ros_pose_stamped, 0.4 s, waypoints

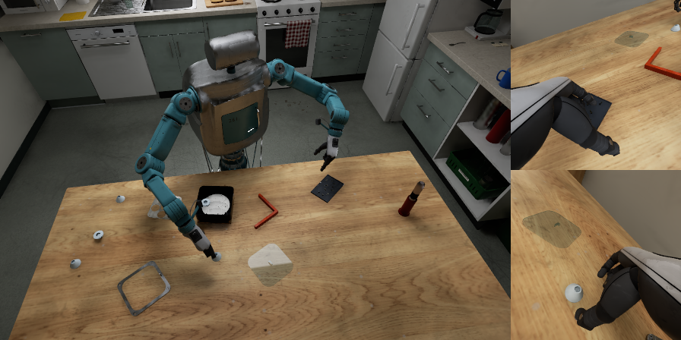R 584 -414 832, -2 18 -98, 100 4 -1, 40, tips 15 6 122, 16 79 111, 7 44 74. L 492 218 889, -30 -33 -90, -93 33 19, 52, tips 15 -1 126, 16 -93 127, 6 -44 72. Base. Camera 1156 -525 1902, -57 34 -75, 53 85 -3
right_pose: {position: {x: 0.5844, y: -0.4144, z: 0.8318}, orientation: {x: -0.690, y: -0.718, z: -0.057, w: 0.067}}
right_gripper: {position: 0.0404}
right_thumb: {thumb_x: 0.0154, thumb_y: 0.0060, thumb_z: 0.1223}
right_index: {index_x: 0.0156, index_y: 0.0792, index_z: 0.1109}
right_middle: {middle_x: 0.0066, middle_y: 0.0437, middle_z: 0.0738}
left_pose: {position: {x: 0.4921, y: 0.2183, z: 0.8887}, orientation: {x: 0.578, y: -0.783, z: 0.045, w: 0.224}}
left_gripper: {position: 0.0525}
left_thumb: {thumb_x: 0.0153, thumb_y: -0.0010, thumb_z: 0.1259}
left_index: {index_x: 0.0155, index_y: -0.0934, index_z: 0.1269}
left_middle: {middle_x: 0.0062, middle_y: -0.0436, middle_z: 0.0723}
base: {forward: 0.0000, left: 0.0000, turn_left: 0.000}

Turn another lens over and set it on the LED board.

right_pose: {position: {x: 0.5948, y: -0.4079, z: 0.7962}, orientation: {x: -0.701, y: -0.701, z: -0.093, w: 0.096}}
right_gripper: {position: 0.0168}
right_thumb: {thumb_x: 0.0163, thumb_y: 0.0258, thumb_z: 0.1133}
right_index: {index_x: 0.0175, index_y: 0.0656, index_z: 0.1047}
right_middle: {middle_x: 0.0066, middle_y: 0.0437, middle_z: 0.0708}
left_pose: {position: {x: 0.5030, y: 0.1469, z: 0.8793}, orientation: {x: 0.551, y: -0.707, z: 0.076, w: 0.438}}
left_gripper: {position: 0.0341}
left_thumb: {thumb_x: 0.0152, thumb_y: -0.0148, thumb_z: 0.1267}
left_index: {index_x: 0.0160, index_y: -0.0775, index_z: 0.1274}
left_middle: {middle_x: 0.0062, middle_y: -0.0437, middle_z: 0.0700}
base: {forward: 0.0000, left: 0.0002, turn_left: 0.000}
